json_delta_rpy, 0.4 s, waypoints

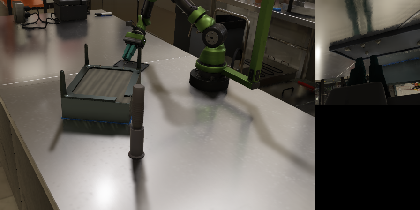R 215 -361 35, 63 37 -68, -51 86 0, 11. Camera 977 1098 604, -49 -75 -44, -85 52 5

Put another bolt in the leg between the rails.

{"arm": {"position": {"x": 13.5, "y": 7.4, "z": -13.6}}}
